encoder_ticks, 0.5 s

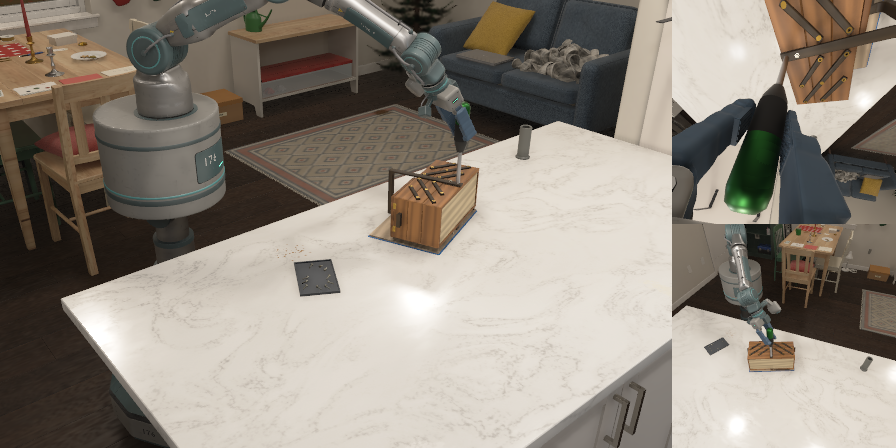R joints -3 57 64 35 41 -69, 820 137 1046, 34 40 -85, -76 66 0, 36. Torso joints 305. Base. Camera 1124 -1556 1674, -31 83 -47, 94 35 -1
2012,2695,2779,2448,2515,1261,36,305,0,0,2048

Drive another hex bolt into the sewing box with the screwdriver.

2012,2698,2782,2451,2507,1255,0,304,0,0,2048
